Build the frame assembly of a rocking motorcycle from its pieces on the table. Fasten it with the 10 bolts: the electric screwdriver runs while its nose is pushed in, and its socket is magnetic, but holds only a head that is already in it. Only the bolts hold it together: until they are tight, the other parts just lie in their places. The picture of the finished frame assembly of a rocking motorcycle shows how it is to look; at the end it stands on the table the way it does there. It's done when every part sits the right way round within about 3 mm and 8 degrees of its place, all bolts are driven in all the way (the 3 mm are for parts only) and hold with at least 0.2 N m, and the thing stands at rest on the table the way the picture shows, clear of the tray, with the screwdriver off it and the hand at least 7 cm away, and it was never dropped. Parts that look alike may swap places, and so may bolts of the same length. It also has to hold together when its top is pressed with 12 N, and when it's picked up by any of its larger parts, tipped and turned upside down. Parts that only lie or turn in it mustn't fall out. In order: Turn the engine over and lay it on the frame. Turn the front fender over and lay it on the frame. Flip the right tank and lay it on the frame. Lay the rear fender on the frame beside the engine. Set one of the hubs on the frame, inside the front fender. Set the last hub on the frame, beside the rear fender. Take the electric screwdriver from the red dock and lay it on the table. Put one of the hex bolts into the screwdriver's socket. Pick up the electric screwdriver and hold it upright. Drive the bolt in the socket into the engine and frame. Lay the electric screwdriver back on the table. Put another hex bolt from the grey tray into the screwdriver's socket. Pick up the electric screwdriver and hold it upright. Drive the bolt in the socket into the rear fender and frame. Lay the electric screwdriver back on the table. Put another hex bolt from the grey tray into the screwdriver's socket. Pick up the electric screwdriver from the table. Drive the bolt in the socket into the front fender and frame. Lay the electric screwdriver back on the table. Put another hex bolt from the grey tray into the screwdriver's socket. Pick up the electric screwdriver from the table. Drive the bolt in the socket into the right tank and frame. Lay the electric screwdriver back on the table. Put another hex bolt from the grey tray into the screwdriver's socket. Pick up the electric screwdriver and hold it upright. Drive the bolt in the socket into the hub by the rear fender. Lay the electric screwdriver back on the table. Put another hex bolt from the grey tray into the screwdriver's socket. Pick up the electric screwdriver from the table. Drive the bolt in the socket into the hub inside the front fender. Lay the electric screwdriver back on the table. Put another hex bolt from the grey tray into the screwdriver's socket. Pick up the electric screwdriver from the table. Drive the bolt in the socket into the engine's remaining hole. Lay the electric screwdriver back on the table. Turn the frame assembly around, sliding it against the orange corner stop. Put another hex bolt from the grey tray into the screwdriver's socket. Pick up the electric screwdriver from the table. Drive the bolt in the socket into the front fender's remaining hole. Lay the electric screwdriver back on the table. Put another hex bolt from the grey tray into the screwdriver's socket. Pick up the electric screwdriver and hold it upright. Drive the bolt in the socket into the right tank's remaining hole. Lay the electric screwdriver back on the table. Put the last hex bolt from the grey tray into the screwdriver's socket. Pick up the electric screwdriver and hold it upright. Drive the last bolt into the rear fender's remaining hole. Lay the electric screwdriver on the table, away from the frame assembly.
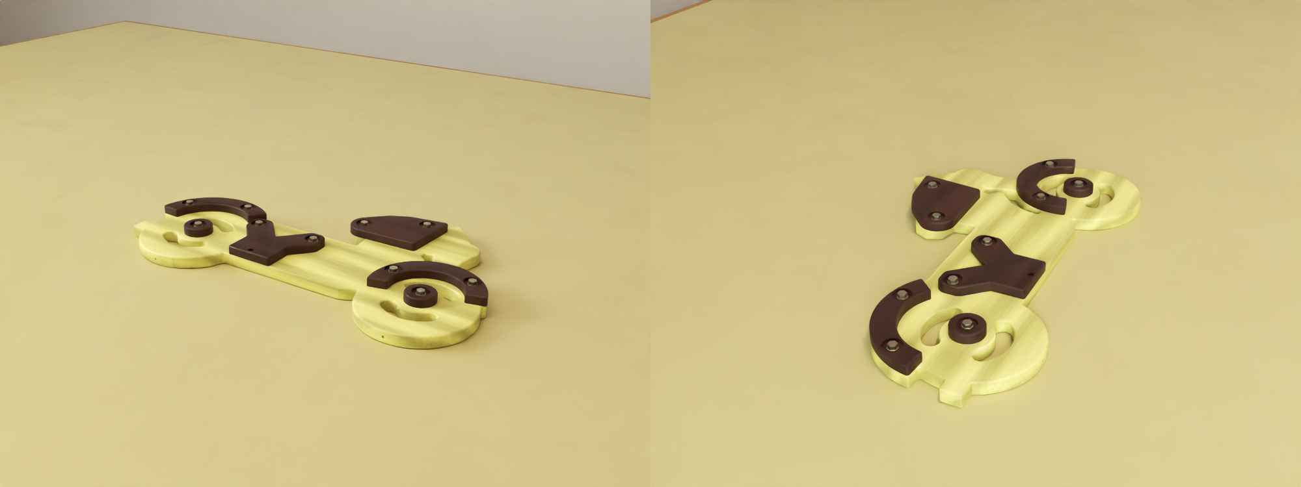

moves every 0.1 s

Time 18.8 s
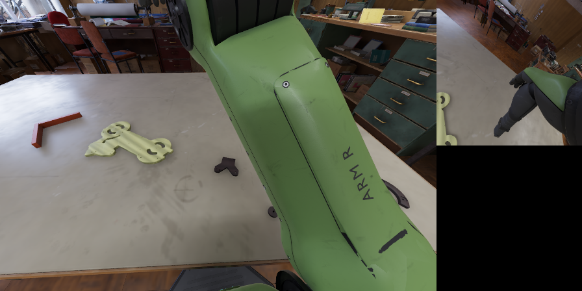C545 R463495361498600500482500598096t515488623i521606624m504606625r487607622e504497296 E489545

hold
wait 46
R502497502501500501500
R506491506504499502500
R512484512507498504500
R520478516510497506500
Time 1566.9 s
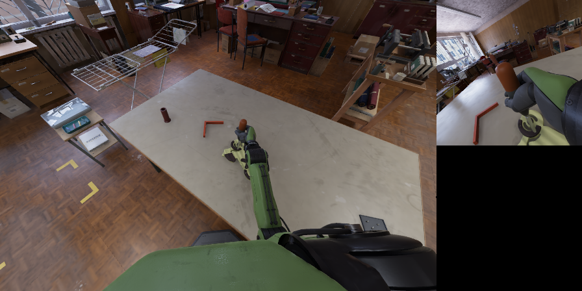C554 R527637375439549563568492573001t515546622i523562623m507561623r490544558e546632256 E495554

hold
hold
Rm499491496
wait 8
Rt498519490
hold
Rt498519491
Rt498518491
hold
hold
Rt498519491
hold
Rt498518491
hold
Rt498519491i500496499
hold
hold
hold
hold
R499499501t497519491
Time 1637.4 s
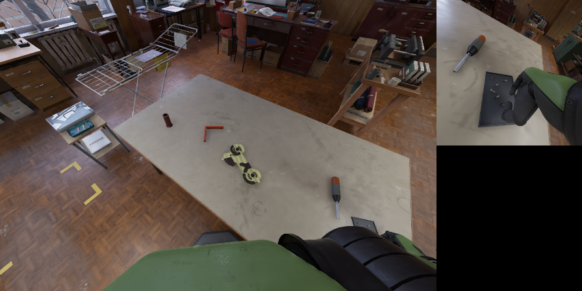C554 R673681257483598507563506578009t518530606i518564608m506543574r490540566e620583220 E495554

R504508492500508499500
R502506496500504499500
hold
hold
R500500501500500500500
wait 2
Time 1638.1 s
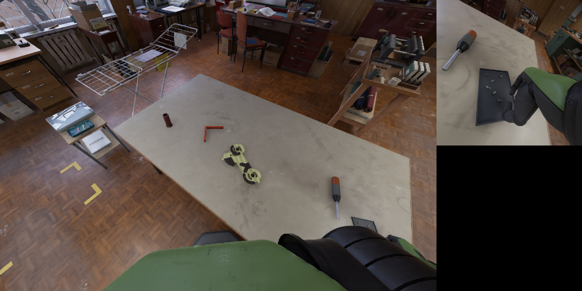C554 R675684255485598509569504573009t518530606i518564608m506543574r490540566e619585220 E495554

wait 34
R499501500
R496506504500500499500
R492512507501500498500
R493515507501501497500
R495514504501501497500
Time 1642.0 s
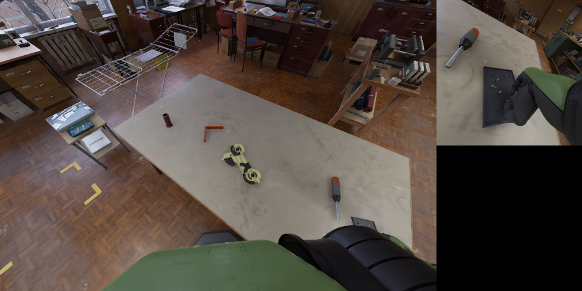C554 R672689257488599510569502572009t518530606i518564608m506543574r490540566e617588220 E495554

R498508501
R500503500
hold
R500500500500500500500
Rt500504500i500496500
Rt500502500i500498499r500500499
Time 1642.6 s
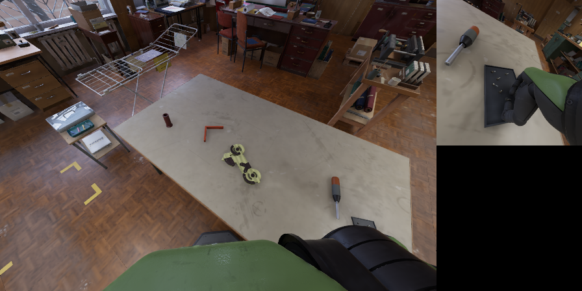C554 R672690257489599510569500572008t518531606i518564608m506543574r490540566e615591220 E495554

Rt500504499i500496498m500500498r500500497
Rt500505498i501494497m500500497
Ri501495498m500500497r500500497
Rt501504499i501496499m500500497r500500497
Rt500503499m500500497r500500497
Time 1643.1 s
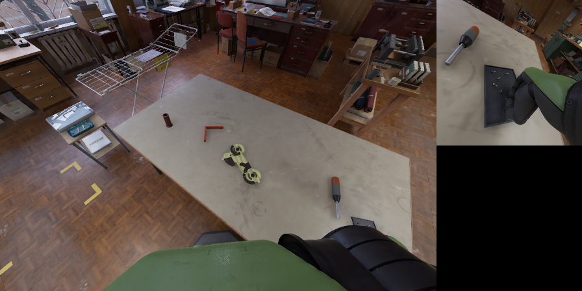C554 R672690257489599510569500572000t518537604i519557605m506543571r490540562e615591220 E495554

Rt500503499i500498500m500500497r500500497
Rt499496502i499503502m500501504r500500505
Rm500502504
Rm500501504
Ri500501501m500500502
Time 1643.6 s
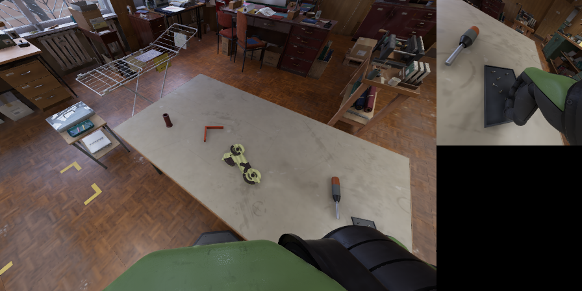C554 R672690257489599510569500572002t517535606i518559607m506545572r490540565e616591220 E495554

hold
hold
R499502500
R499504501501501499500t500502500i500498500m500500501
R500504501i500498499
R500502500500500499500t500504499i500497499m500500499r500500498
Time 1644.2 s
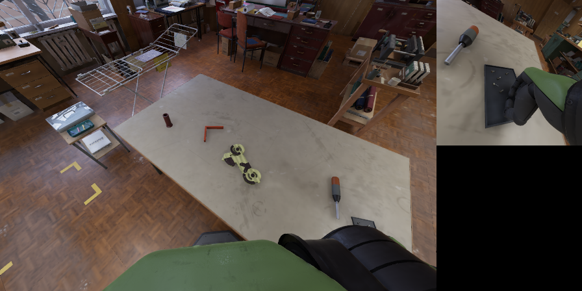C554 R672691258490599511570499571000t517536606i519558607m506544574r490540566e615592221 E495554

Rt501505498i501495498m500500497r500500497
Rt501505498
Rm500500497r500500497
Ri500498500m500500497r500500497
Rt500503499i500497499m500500497
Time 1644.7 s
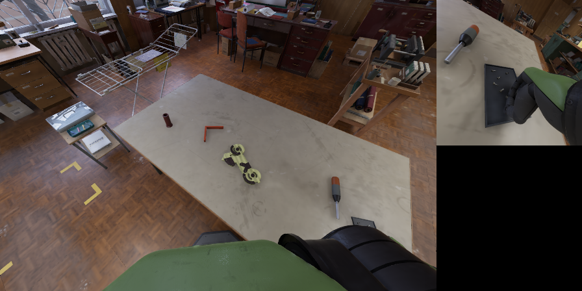C554 R672691258490599511570499572000t518540604i519554606m506544570r490540562e615593221 E495554

Rm500500497r500500497
Rm500500497
Ri501496499m500500497r500501497
Rm500500497
Rt500504499m500500497r500501498
